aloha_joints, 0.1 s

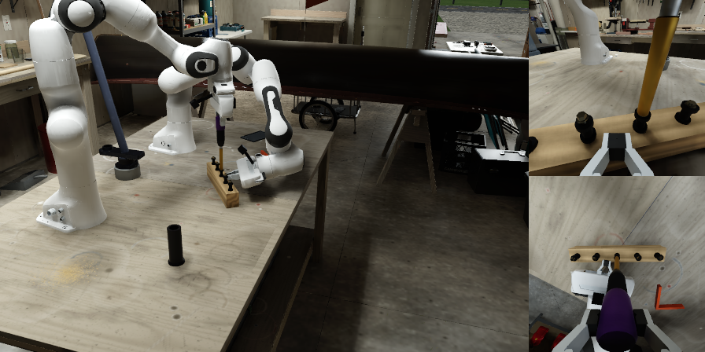R joints 36 -3 10 131 0 53 11, 411 3 1035, 0 -2 -100, -58 82 -2, 34. L joints -8 66 41 91 21 87 45, 450 -15 829, -89 -42 -19, -43 90 0, 0. Camera 1007 -1458 1511, -26 88 -40, 96 29 2
[-0.133, 1.149, 0.709, 1.595, 0.369, 1.515, 0.786, 0.00, 0.621, -0.051, 0.183, 2.281, -0.003, 0.929, 0.192, 0.43]

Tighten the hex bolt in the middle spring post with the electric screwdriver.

[-0.132, 1.150, 0.708, 1.595, 0.367, 1.512, 0.785, 0.00, 0.621, -0.048, 0.183, 2.290, 0.000, 0.912, 0.191, 0.31]
